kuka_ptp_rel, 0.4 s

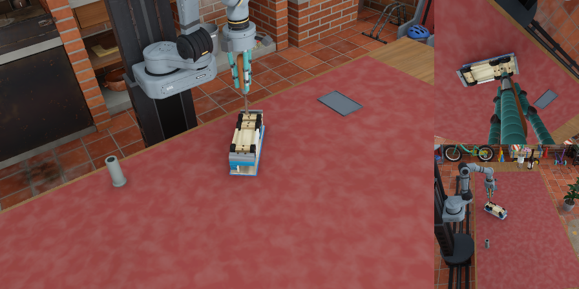R joints -35 20 -5 121 -22 76 95, 415 153 219, 1 -1 -100, -98 18 -1, 32. Torso joints 677. Base. Camera 1429 -386 906, -72 29 -63, 46 88 -13

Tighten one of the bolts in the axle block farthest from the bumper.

PTP_REL {A1 -0.31, A2 0.03, A3 -0.18, A4 0.53, A5 0.13, A6 -0.45, A7 0.45}
GRIP(0.0)
